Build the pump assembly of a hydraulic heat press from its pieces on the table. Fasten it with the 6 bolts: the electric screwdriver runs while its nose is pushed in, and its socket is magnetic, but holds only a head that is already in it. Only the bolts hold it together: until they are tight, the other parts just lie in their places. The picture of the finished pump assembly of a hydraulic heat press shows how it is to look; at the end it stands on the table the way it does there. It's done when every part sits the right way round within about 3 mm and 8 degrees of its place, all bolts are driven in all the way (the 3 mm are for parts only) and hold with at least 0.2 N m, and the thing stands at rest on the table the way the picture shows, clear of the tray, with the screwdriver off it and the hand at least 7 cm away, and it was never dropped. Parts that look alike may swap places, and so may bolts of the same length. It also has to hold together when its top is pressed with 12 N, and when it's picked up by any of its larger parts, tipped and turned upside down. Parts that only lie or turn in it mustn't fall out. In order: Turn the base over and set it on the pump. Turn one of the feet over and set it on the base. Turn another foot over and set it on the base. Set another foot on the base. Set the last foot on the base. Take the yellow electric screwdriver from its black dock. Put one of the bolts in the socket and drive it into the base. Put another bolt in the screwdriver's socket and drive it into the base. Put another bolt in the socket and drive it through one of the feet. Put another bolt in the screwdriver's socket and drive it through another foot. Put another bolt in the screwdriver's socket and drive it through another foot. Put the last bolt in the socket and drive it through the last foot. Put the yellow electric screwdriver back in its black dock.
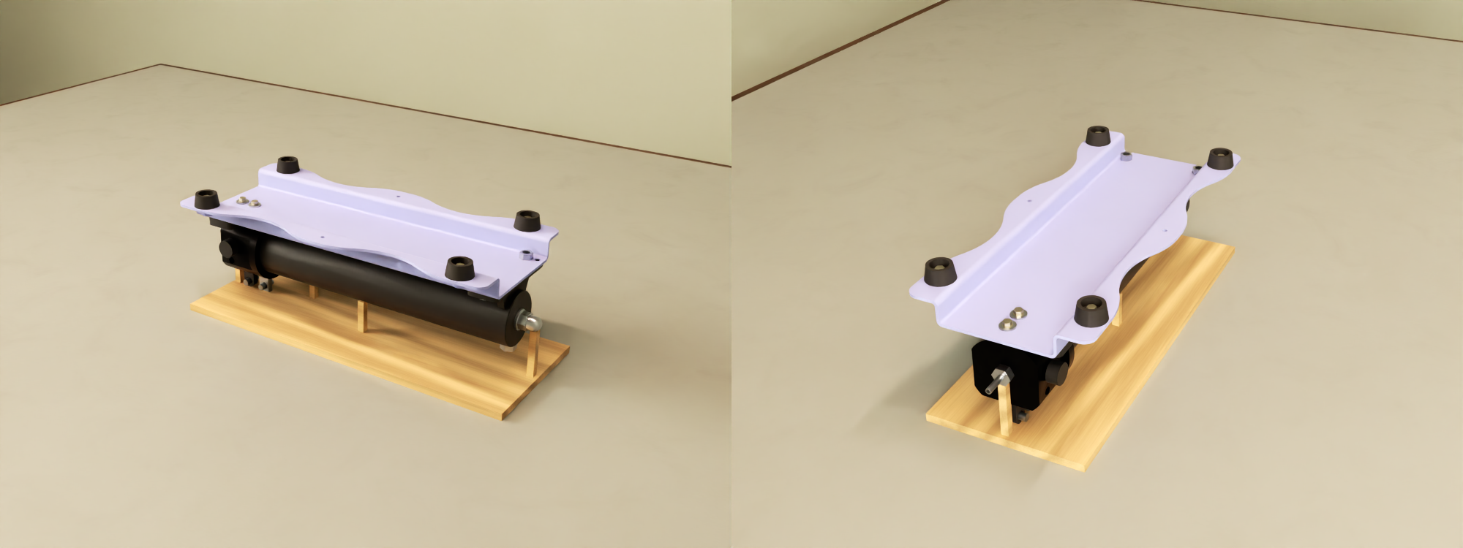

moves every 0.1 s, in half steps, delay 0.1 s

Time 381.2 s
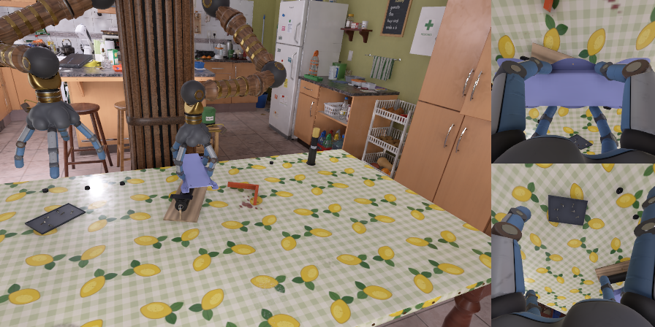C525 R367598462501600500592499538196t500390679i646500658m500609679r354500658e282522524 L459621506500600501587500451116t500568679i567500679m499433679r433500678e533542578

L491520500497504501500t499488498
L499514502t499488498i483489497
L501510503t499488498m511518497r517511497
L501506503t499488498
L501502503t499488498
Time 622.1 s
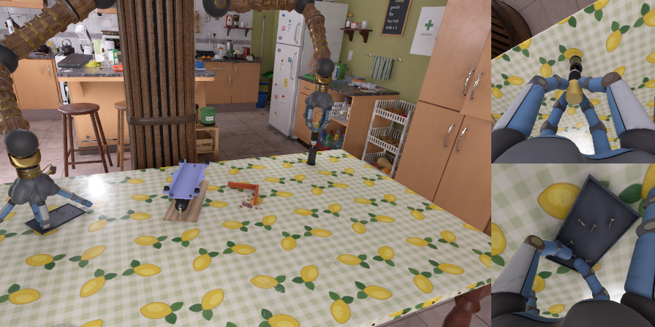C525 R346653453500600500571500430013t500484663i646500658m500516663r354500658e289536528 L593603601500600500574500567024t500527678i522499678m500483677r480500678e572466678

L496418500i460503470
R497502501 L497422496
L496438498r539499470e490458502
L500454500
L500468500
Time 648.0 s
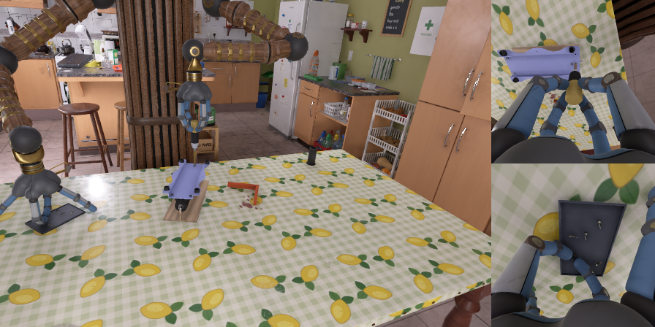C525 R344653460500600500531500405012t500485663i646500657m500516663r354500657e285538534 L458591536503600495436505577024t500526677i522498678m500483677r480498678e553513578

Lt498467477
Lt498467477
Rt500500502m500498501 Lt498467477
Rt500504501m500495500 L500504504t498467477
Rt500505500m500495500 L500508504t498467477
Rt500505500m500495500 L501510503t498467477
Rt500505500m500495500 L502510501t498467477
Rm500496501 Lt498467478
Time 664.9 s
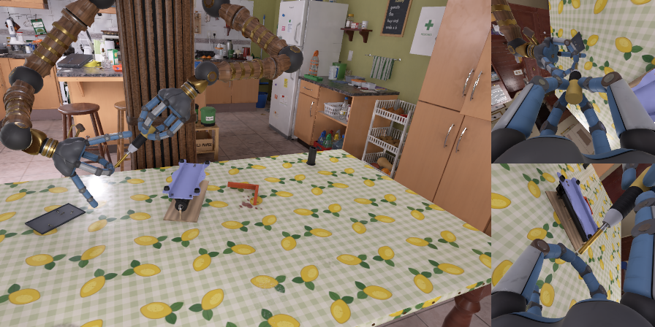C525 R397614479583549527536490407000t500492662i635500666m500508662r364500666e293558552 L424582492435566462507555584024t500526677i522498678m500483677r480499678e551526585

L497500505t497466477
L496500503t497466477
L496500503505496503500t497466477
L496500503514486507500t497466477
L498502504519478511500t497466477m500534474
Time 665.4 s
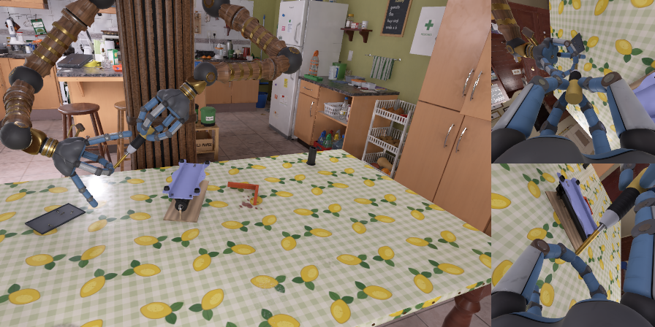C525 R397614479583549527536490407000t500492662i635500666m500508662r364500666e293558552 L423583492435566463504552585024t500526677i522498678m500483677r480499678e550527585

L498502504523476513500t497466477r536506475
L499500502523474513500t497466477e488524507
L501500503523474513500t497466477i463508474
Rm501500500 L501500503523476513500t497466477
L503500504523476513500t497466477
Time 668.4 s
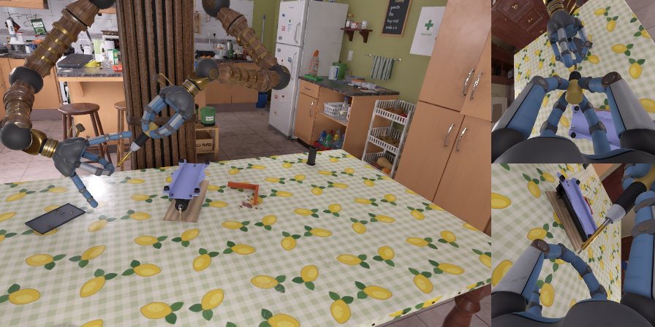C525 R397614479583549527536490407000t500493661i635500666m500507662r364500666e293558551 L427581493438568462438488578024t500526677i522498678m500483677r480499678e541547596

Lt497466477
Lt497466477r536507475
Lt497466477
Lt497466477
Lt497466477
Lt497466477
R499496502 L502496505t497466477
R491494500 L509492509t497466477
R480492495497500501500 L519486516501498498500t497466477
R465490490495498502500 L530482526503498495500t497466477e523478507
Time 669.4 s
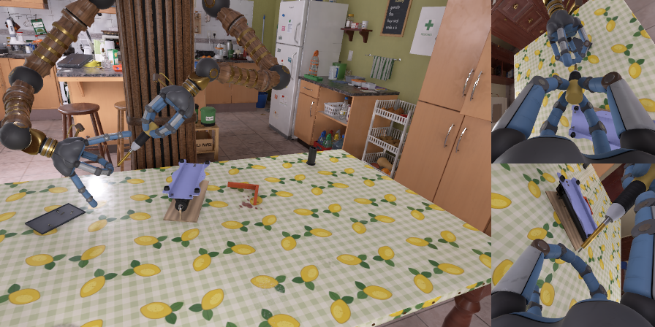C525 R396614479583549528537490407000t500493661i635500666m500507662r364500666e293558552 L428581494438568461439488578024t500526677i522498678m500483677r480499678e542547597

R457492488489494504500 L537480538506500487500t497466477
R461500490479488507500e484478488 L540484551512502479500t497466477
R470508494471484508500m500499499r499500499 L536486558516500472500t497466477r536507476
R475514497471482510500t500497501i503500497m500502500r496500497 L536484558518500468500t497466477m500532477
R474516499471482510500t500493501i508500494m500507500r492500493 L537482556518502468500t497466477r537507475
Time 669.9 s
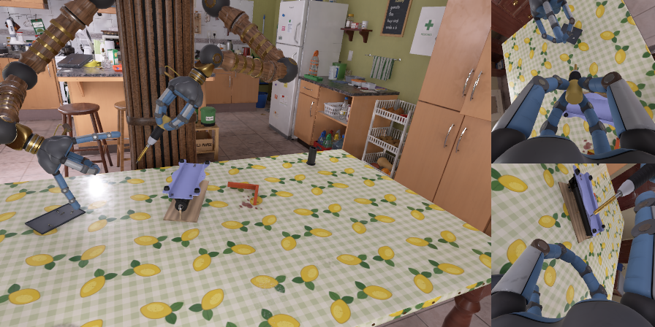C525 R386614475578556526544478413000t500493661i635500666m500507662r364500666e288554551 L437577505450580467436492577024t500526677i522498678m500483677r480499678e550538597

R474514499471480510500t500492501i510500492m500508501r491500492 L538482554518502468500t497466477r538506473
R476514499472480511500m500507501e485482490 L538484554518500468500t497466477e510434447
R476514499472480511500 L538484554518500467500t497466477r537507474
R476516499474480512500t500499500i502500498 L536486558518500467500t497466477i463509473
R479516501474478512500 L535490557518500468500t497466477
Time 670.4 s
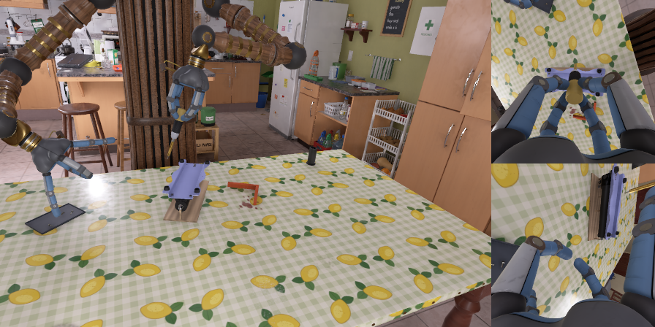C525 R378620474568570522562461432012t500485663i644500659m500516662r355500658e284550550 L449574520477596481435499576024t500526677i521498678m500483677r480499678e554521586

R479514501474476512500 L535500552517500470500t497466477
R479512501476476513500 L527522540516502477500t497466477r538507473e489474468
R479512501478476514500i503500497 L518540527510500485500t497466477
R479514498478476514500 L509546513506500492500t497466477
R479516497478474514500 L504542506t497466477
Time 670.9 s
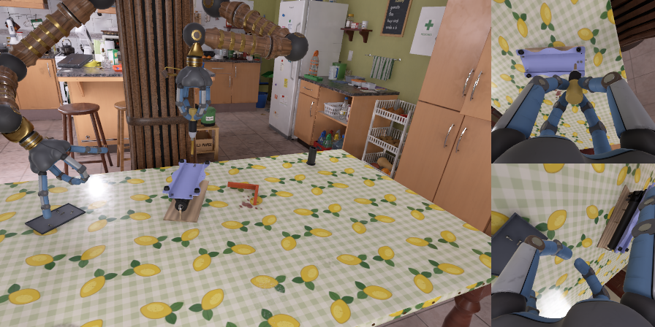C525 R372625473555582518580456459013t500484663i644500660m500516663r354500657e281546549 L457579532500600494435504576024t500526677i521498678m500483677r480499678e553514578

R479514497478474514500e494478481 L500530504500500500500t497466477
R479514498480474513500 L501518503t497466477
R479512501482474514500 L502510505t497466477
R480512499482472514500 L502504505t497466477
R481514498482472514500 L501500503t497466477
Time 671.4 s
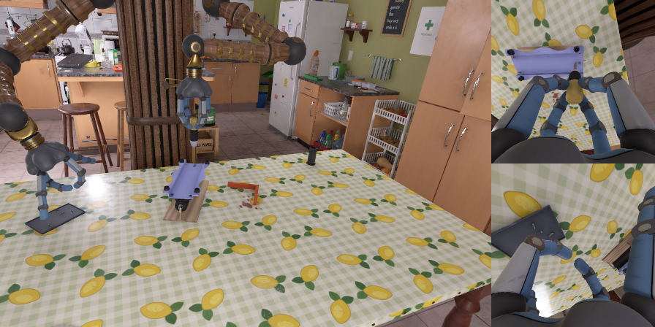C525 R365630472540591513591461490013t500484663i644500660m500516663r354500657e278541546 L457587533501600495436504576024t500526677i521498678m500483677r480499678e552518580

R480516499483472516500 Lt497466477
R478516500485472517500 Lt497466477
R479514501486472515500 Lt497466477m500531478
R479514501488470516500 Lt497466477
R479514501488470516500e501476471 Lt497466477
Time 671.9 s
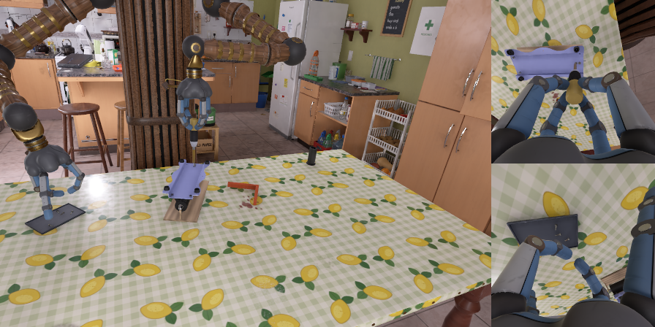C525 R358635471524597508594475522013t500484663i644500660m500516663r354500657e277536542 L457587533501600495436504576024t500526677i521498678m500483677r480499678e552518580

R479516501489470517500 Lt497466477
R479516498489470517500 Lt497466477
R479520498492470516500 Lt497466477
R479526498492472516500 Lt497466477
R487538500494480513500 Lt497466477
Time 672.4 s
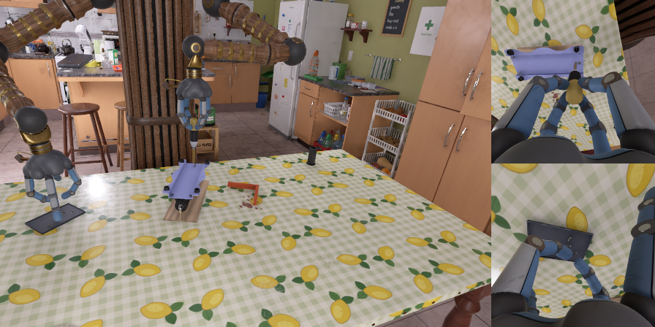C525 R351641470507600503586492551013t500484663i644500660m500516663r354500657e277530536 L457587533501600495436504576024t500526677i521498678m500483677r480499678e552518580

R494542504497488507500 Lt497466477
R498532504498494504500 Lt497466477
R501520503 Lt497466477
Lt497466477
Lt497466477
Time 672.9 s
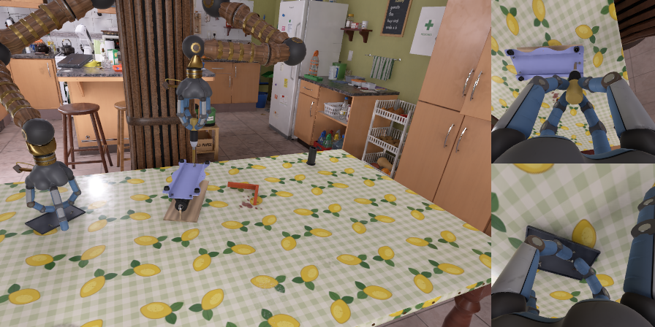C525 R349650470501600501580499560013t500484663i644500660m500516663r354500657e281532533 L457587533501600495436504576024t500526677i521498678m500483677r480499678e552518580

Lt497466477m501531478
Lt497466477
Lt497466477
Lt497466477
Lt497466477i463510473
Lt497466477
Lt497466477
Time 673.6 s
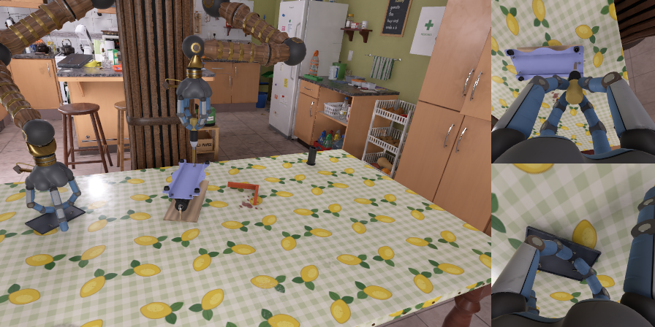C525 R349650470501600500580499560013t500484663i644500660m500516663r354500657e281532533 L457587533501600495436504576024t500526677i522498678m500483677r480499678e552518580

Lt497466477m500530479
Lt497466477
Lt497466477
Lt497466477
Lt497466477
Lt497466477
Lt497466477
Lt497466477
Lt497466477
Lt497466477
R501500503 Lt497466477
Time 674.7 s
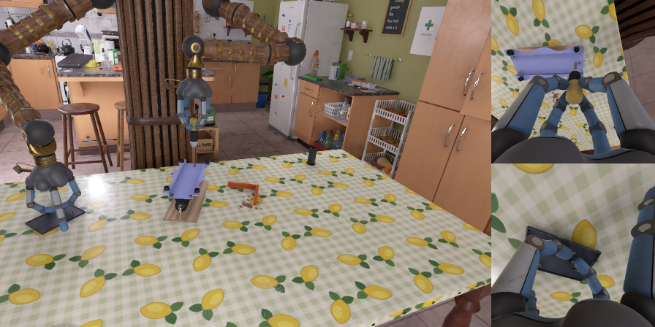C525 R349650470501600500580499560013t500484663i644500660m500516663r354500657e281532533 L457587533501600495436504576024t500526677i522498678m500483677r480499678e552518580

L502498505t497466477
R501502503 L502500505t497466477
R501504503 L502500505t497466477
R502506501 L504500506t497466477
R502504501497500501500 L502500505t497466477
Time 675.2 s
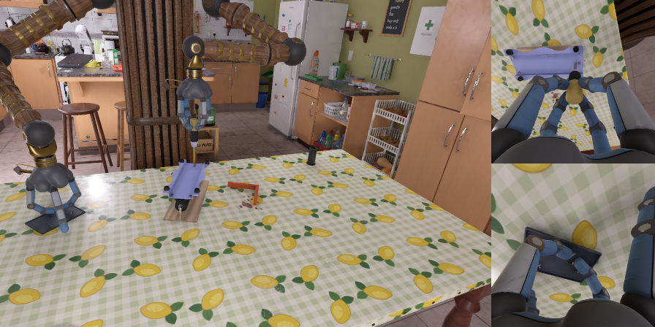C525 R349652470501600500580499560013t500484663i644500660m500516663r354500657e281533533 L458588533501600495436504576024t500526677i522498678m500483677r480499678e552518580

R501504503 L500502504t497466477
R500504504 L501504503t497466477
R501504503 L501502503t497466477
Lt497466476
L501500503t497466477
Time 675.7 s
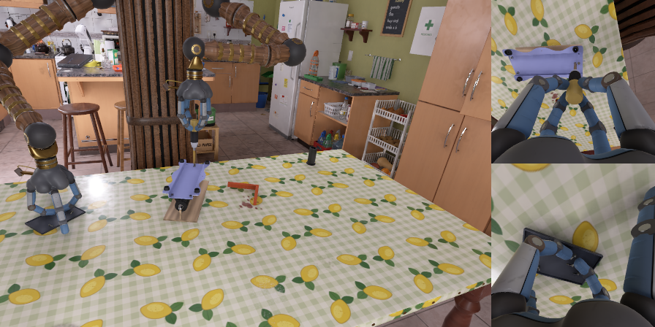C525 R349653470500600499580500560012t500484662i644500660m500516662r354500657e282534534 L458589534501600495436504576024t500526677i522498678m500483677r480499678e552519581

Rt500499501 Lt497466477m500529480
Rm499500501 Lt497466477
Lt497466477
Lt497466477
Lt497466477
Rm499501502 Lt497466477
Rt500499502 Lt497466477
Lt497466477
R499500502m499502502 L501496503t497466477
Rt500498501 L502492501t497466477r538508473e501490494
Lt497466476
Lt497466476m501529480
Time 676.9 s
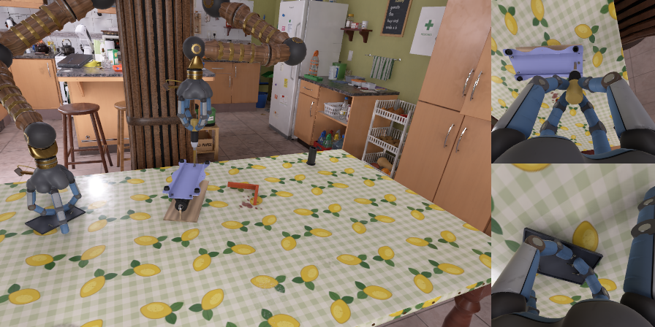C525 R349653470500600499580500560012t500484663i644500660m500515663r354500657e281534534 L458588533501600495436504576024t500526677i522498678m500483677r480499678e552518580

Rm500502501 L498498504t497466477
Rm500503501 L498500504t497466477
L501502503t497466476
L501502503t497466476
Lt497466476
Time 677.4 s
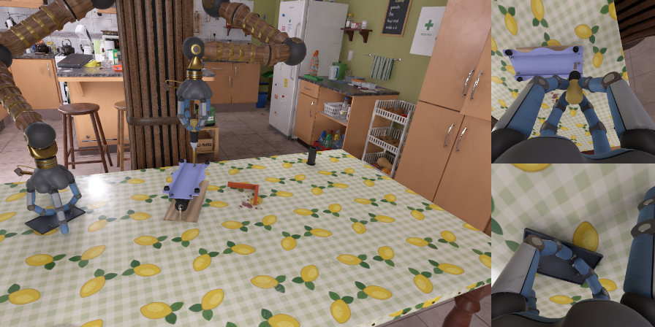C525 R349653470500600499580500560013t500484663i644500660m500516663r354500657e281534534 L458589533501600495436504576024t500526677i522498678m500483677r480499678e552518580

Lt497466477
L501498503t497466477
Lt497466477m500529481
Lt497466477
Rt500499502 L501500503t497466477
Rm500501502 L501504503t497466477
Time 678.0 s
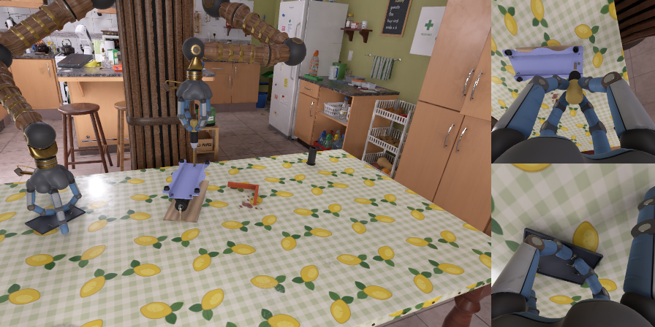C525 R349653470500600499580500560013t500484663i644500660m500517663r354500657e281534534 L458589533501600495436504576024t500526677i522498678m500483677r480499678e552518580

L501506503t497466477
L501504503t497466477
L501502503t497466477
Lt497466477
Lt497466476r537508473
Rt500498501 Lt497466477
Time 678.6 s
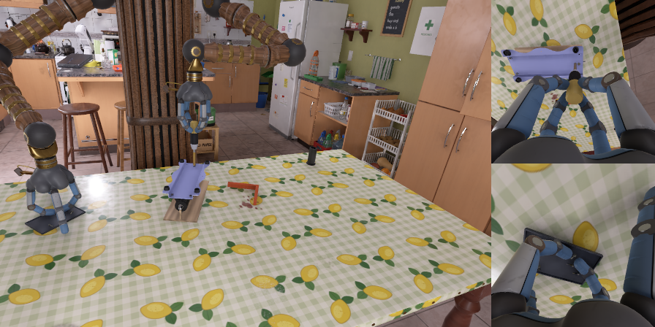C525 R349653470500600499580500560013t500483663i644500660m500516663r354500657e281534534 L458590533501600495436504576024t500526677i522498678m500483677r480499678e552519581

Lt497466477
Lt497466477m501528481r538508473
R501502503t500499501 Lt497466477
Lt497466477
Rm500502501 Lt497466477
Lt497466477
Lt497466477
Lt497466477
Rt500499501 Lt497466477
Rt500502500i502500498m500499500 Lt497466477
Rt500505500m500495500 L501502503t497466477
Rt500505500 L501506503t497466477
Rt500505500m500495500 L503508504t497466476r537508473
Rt500504500m500496500 L503508504t497466476
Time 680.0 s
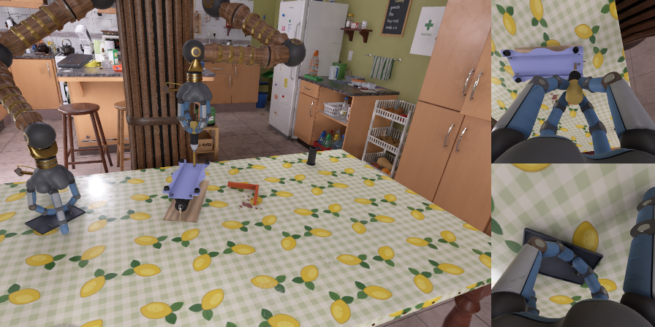C525 R349653470500600499580500560003t500489662i642500661m500512662r354500657e281534534 L458591533501600495436504576024t500526677i522498678m500483677r480499678e552519581

Rt500504501m500496501 L503508504t497466476
Rt500501500m500499500 Lt497466476
Ri502500498m500499499r502500502 Lt497466477i463511473
Rt500500499i500501500r504500503 Lt497466477
R501494503t500501499i499500500m500498499r505500504 Lt497466477
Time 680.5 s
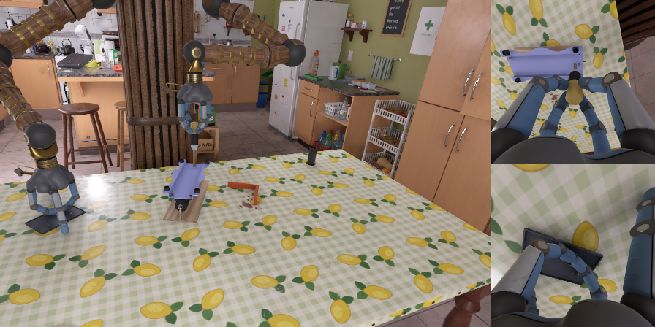C525 R349653470500600499580500560000t500492662i642500661m500508662r355500658e282534534 L458591533501600495436504576024t500526677i522498678m500483677r480499678e552520581

R502488501t500501500i499500500r505500504 Lt497466477
R502480501 Lt497466477
R501472503i503500498r503500503 Lt497466477
R501474503r503500503 Lt497466477
R499484502r504500503 Lt497466477
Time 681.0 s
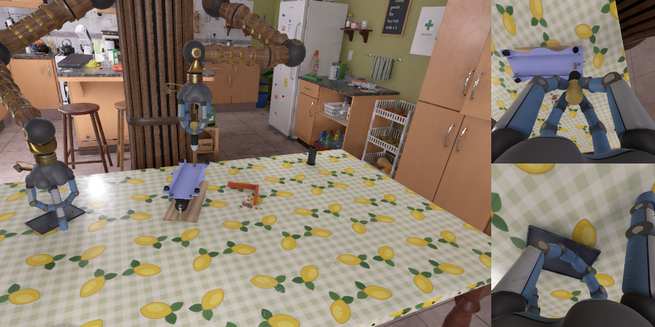C525 R349649470500600499580500560000t500493662i636500666m500508662r361500663e280532534 L458591533501600495436504576024t500526677i522498678m500483677r480499678e552520581

R502492501 Lt497466477m500528482
R502496501 Lt497466477
Ri501500499 Lt497466477
Lt497466477
Lt497466477
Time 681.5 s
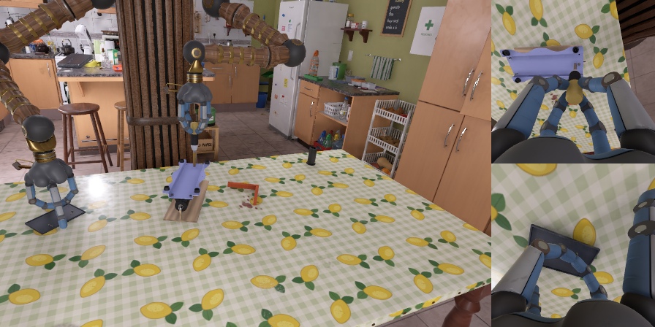C525 R349647469500600499580500560000t500493662i638500665m500508662r365500666e279531533 L458591533501600495436504576024t500526677i521498678m500483677r480499678e552520581

Lt497466477
Lt497466477
Lt497466477
Lt497466477
Lt497466477m501527482
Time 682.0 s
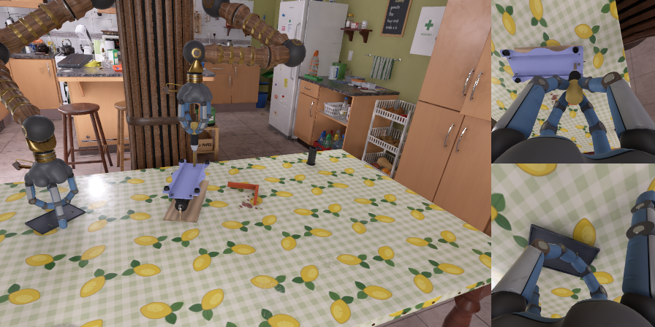C525 R349647469500600499580500560000t500493662i636500666m500508662r365500666e279531533 L458591533501600495436504576024t500526677i521498678m500483677r480499678e552520581

Lt497466477
Lt497466477
Lt497466477r537509473
Lt497466477
Lt497466477
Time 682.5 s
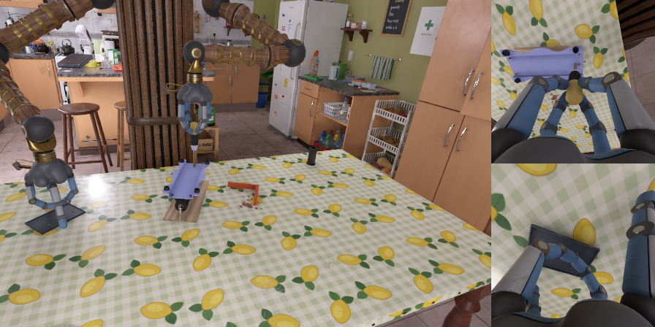C525 R349647470500600499580500560000t500493662i636500666m500508662r365500666e279531533 L458592533501600495436504576024t500526677i522498678m500483677r480499678e552520581

Lt497466477
Lt497466477
R501496503 Lt497466476
R501492503 L501506503t497466476
R502484501500502500500 L501508503t497466476
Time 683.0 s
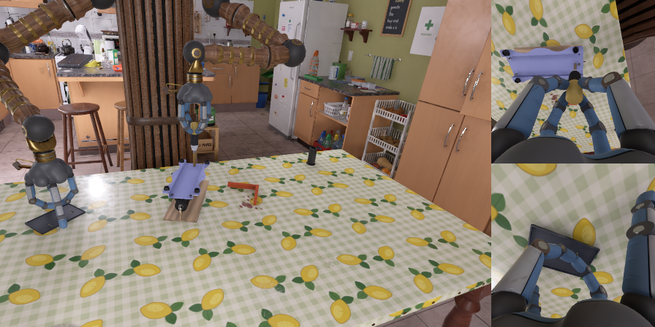C525 R349647470500600499580500560000t500493662i636500666m500508662r365500666e279531534 L458592533501600495436504576024t500526677i522498678m500483677r480499678e552520581

R505472503502506496500 L500508504t497466477r537509474
R511462505503514493500 Lt497466477
R519464507505522489500 Lt497466477
R525472508508528484500 L501506503t497466477
R530478508509530482500 Lt497466477
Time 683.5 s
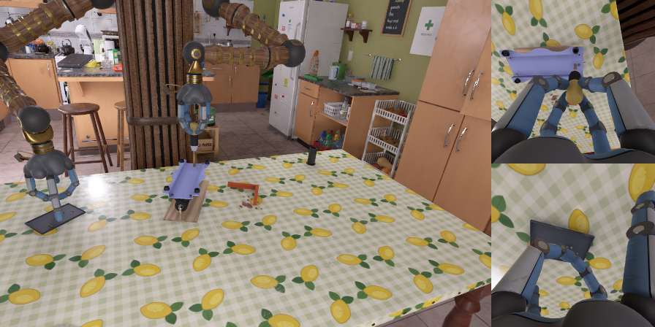C525 R352639470507600502587493549000t500493662i636500666m500508662r365500666e277530536 L458592533501600495436504576024t500526677i522498678m500483677r480499678e552520581

R528480507511530483500e502516514 L500506504t497466477
R528480507512530484500 L500506504t497466477
R530482508512530484500 Lt497466477
R530484508512530484500 Lt497466477
R527486509514530485500 L500506504t497466477
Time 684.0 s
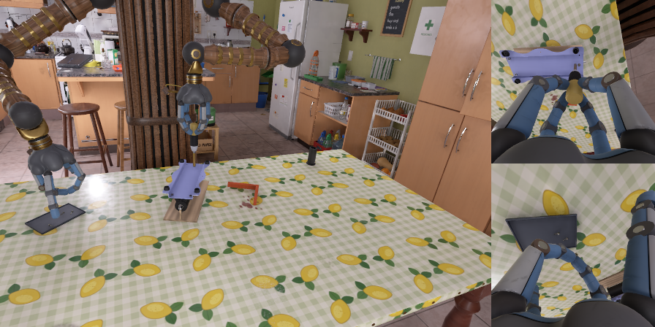C525 R361634472525597508595474519000t500493662i636500666m500508662r365500666e277535541 L457592533501600495436504576024t500526677i522498678m500483677r480499678e551520581

R526484506514530485500 L500508504t497466477
R528484507516528486500 Lt497466477r536509474
R530482508518528486500 L503506504t497466477
R531482509519528485500 Lt497466476i464513473r534508477
R530482508519528485500 Lt497466477i466515474m506526483r536505477
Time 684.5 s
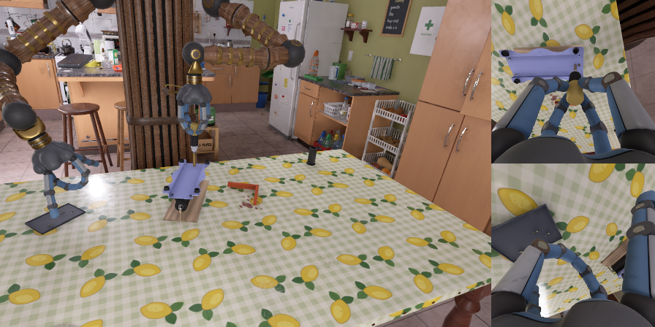C525 R369630474541590514591461487000t500493662i636500666m500508662r365500666e280542546 L457593533501600495435504576024t500526677i519496677m496483677r478501678e551520581

R530484508520528487500e513516506 L501506503t497466477r538506474
R528484507521526488500 Lt497466477r540506471
R530484508522524486500 Lt497466477
R530484508522526486500 Lt497466477i464514473r538507473
R525484508524526487500 Lt497466477
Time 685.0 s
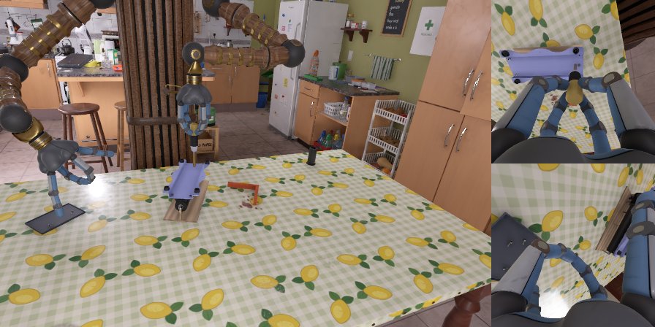C525 R378625476556581519578456456000t500493662i636500666m500508662r365500666e283547549 L457593533501600495436504576024t500526677i521498677m500483677r480499678e551520581

R526486510524524487500 Lt497466477
R528486507524522487500 Lt497466477
R530486506526522488500 Lt497466477
R530488508528522489500 Lt497466477
R530486508528520489500e517514497 Lt497466477
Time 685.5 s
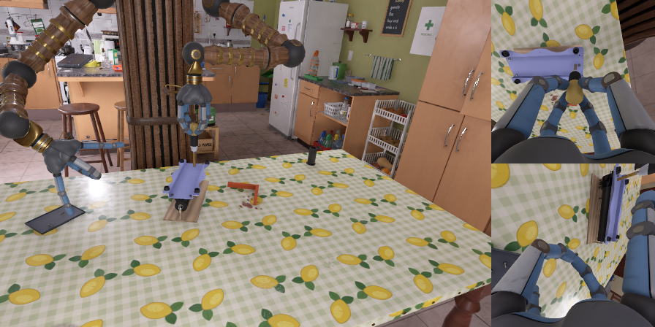C525 R386621477569569523560463429000t500493662i636500666m500508662r365500666e287553551 L457593533501600495436504576024t500526677i521498677m500483677r480499678e551520581

R530484508528520489500 Lt497466477
R530484508528518489500 L502504505t497466477
R529486510529518490500 L504498506t497466477
R525486508527516491500 L505496504t497466477r538507472
R522486506521512493500 L503496504t497466477r539507472
